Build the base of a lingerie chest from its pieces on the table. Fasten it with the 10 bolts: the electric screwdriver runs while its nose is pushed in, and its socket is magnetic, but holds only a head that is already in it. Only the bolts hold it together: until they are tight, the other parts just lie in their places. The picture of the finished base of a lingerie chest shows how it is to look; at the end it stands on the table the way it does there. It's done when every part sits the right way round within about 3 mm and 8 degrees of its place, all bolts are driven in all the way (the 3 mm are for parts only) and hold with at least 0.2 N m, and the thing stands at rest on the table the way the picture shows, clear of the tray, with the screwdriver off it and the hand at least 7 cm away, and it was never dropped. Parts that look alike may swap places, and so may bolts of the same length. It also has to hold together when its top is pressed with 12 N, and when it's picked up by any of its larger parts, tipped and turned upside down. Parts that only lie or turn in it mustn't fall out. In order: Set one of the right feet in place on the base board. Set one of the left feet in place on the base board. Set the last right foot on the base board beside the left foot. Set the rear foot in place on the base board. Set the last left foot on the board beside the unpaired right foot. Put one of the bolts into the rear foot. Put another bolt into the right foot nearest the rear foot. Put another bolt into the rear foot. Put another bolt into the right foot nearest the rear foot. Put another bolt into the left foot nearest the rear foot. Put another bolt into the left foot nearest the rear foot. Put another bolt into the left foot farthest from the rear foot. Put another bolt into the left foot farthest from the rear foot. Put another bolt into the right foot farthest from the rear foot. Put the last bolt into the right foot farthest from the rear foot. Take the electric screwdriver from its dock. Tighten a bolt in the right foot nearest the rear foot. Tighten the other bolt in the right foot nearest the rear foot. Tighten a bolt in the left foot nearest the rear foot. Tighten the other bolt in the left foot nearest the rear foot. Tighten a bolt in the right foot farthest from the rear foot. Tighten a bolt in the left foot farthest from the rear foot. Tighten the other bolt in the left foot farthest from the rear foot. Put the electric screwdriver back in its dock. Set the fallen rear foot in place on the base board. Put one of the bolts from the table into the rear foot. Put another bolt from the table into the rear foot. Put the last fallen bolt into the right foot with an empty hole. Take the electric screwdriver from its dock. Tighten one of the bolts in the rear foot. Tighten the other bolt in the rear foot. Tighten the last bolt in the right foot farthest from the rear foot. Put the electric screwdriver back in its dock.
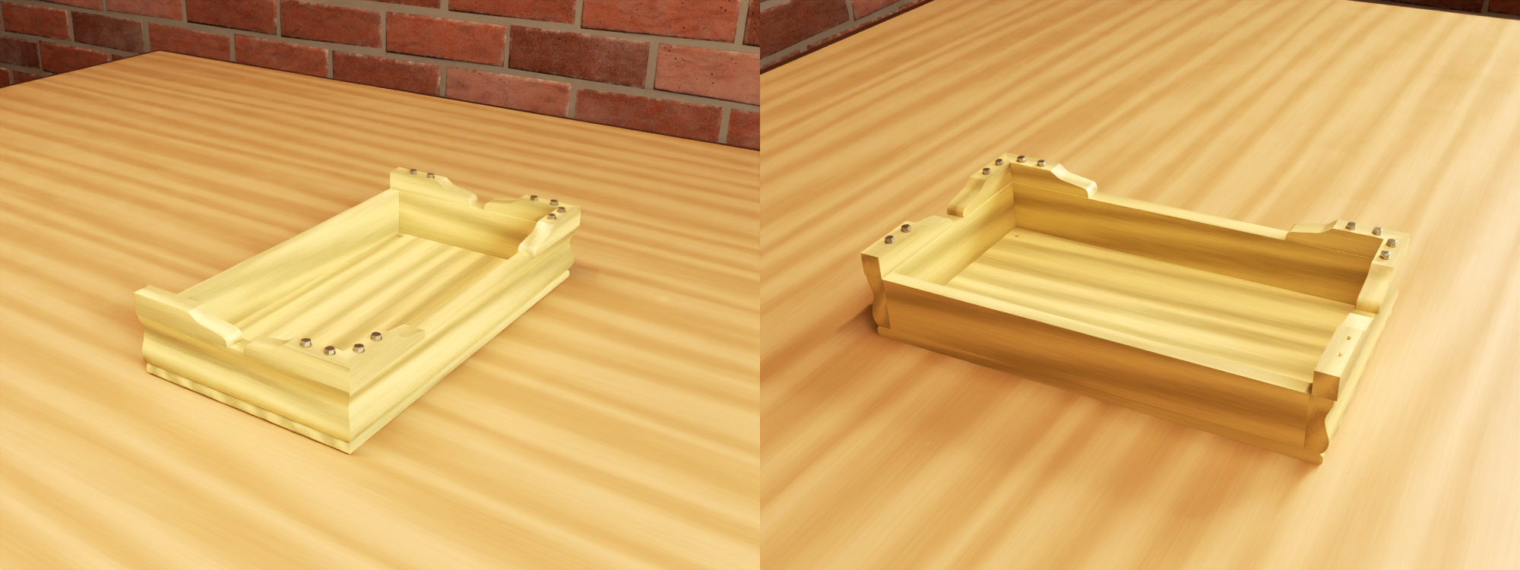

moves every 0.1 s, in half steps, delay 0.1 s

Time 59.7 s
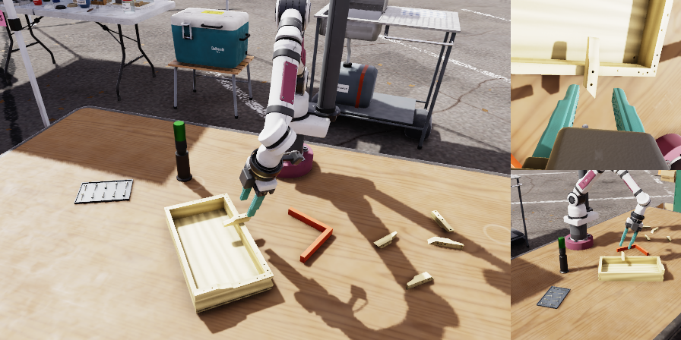C534 R498645427481595525462469587036

R484510502467504476500
R489514500479502484500
R496514500489502493500
R497510499
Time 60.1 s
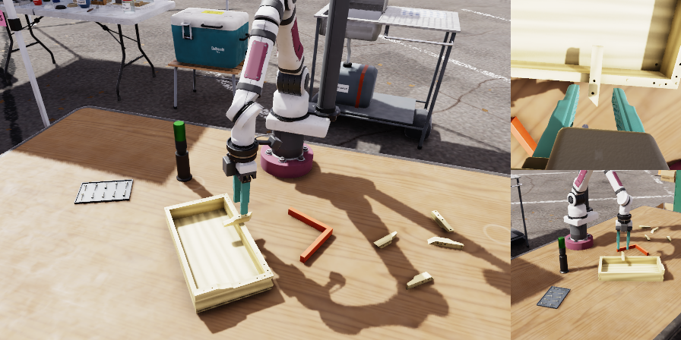C534 R495646428499600501462499593036

R500504500
hold
hold
hold
hold
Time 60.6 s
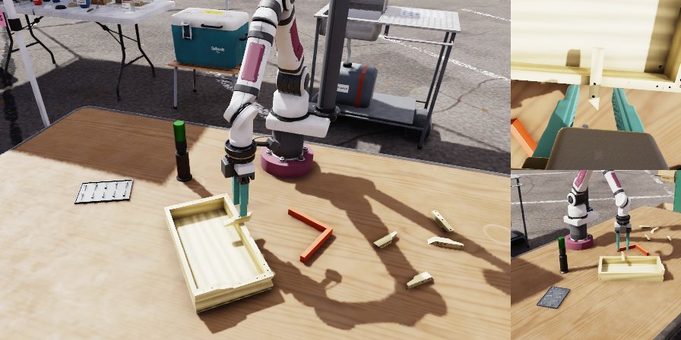C534 R495648428499600499463500593036

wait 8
R500506500
R500516500
R500524500499500498500
R500528500
